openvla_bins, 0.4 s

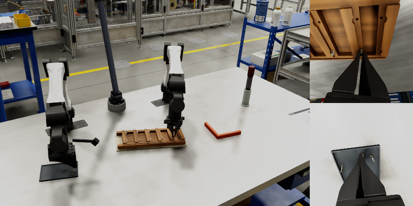R -321 253 1286, -3 88 47, 29 46 -84, 0. L 88 145 1477, -5 97 24, 99 8 -11, 6. Camera 873, 2 -88 -48

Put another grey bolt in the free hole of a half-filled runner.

112 122 118 127 133 131 37 128 129 128 127 128 128 10
